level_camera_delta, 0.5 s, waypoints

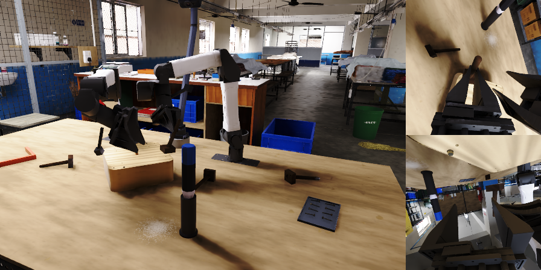R -201 306 842, 91 42 -8, 8 2 100, 74. L -90 265 897, 17 75 -64, -80 -27 -53, 11. Camera 1220, 0 30 95, 100 -2 0

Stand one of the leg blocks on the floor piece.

L474515519498512492490
